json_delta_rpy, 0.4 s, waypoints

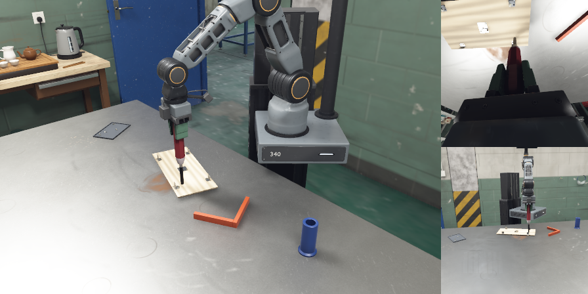R 279 -356 969, -2 3 -100, 83 55 0, 28. Base. Camera 1337 -185 1477, -88 -4 -47, -3 100 -2

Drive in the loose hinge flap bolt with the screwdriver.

{"arm": {"position": {"x": 0.9, "y": -1.9, "z": 1.9}, "grip": 0.00}, "base": {"forward": -0.1, "left": 0.0, "turn_left": 0.0}}
